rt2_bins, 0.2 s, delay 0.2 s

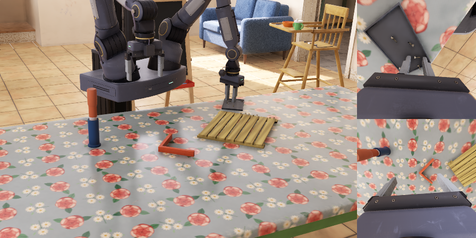R 433 -372 1022, 0 0 -100, 34 94 0, 110. L 388 254 776, -1 0 -100, -100 8 1, 31. Base. Camera 1514 -1470 1446, -60 72 -36, 76 65 2

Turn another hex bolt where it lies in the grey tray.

0 128 128 128 128 128 128 0 128 128 130 128 128 128 203 128 128 128
